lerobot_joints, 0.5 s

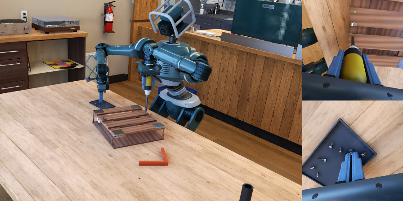R joints 71 67 -89 125 -105 81 89, 353 -264 15, 1 0 -100, -50 -86 0, 2. L joints 106 45 -83 123 -70 98 -32, 340 144 229, -1 -1 -100, 92 -38 0, 35. Torso joints 302. Base. Camera 1506 1363 803, -65 -66 -36, -73 68 8
{"right_j1.pos": 71.4, "right_j2.pos": 67.3, "right_j3.pos": -88.6, "right_j4.pos": 124.9, "right_j5.pos": -105.3, "right_j6.pos": 81.1, "right_j7.pos": 89.0, "right_grip.pos": 2, "left_j1.pos": 106.1, "left_j2.pos": 44.9, "left_j3.pos": -82.9, "left_j4.pos": 123.0, "left_j5.pos": -69.6, "left_j6.pos": 98.5, "left_j7.pos": -31.8, "left_grip.pos": 32, "t1.pos": 302.3, "forward.pos": 0.0, "left.pos": 0.0, "turn_left.pos": 0.0}

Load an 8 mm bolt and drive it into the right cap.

{"right_j1.pos": 71.4, "right_j2.pos": 67.3, "right_j3.pos": -88.7, "right_j4.pos": 124.9, "right_j5.pos": -105.3, "right_j6.pos": 81.1, "right_j7.pos": 89.0, "right_grip.pos": 0, "left_j1.pos": 105.1, "left_j2.pos": 45.4, "left_j3.pos": -83.4, "left_j4.pos": 123.9, "left_j5.pos": -70.8, "left_j6.pos": 97.7, "left_j7.pos": -31.7, "left_grip.pos": 0, "t1.pos": 302.4, "forward.pos": 0.1, "left.pos": 0.0, "turn_left.pos": 0.0}
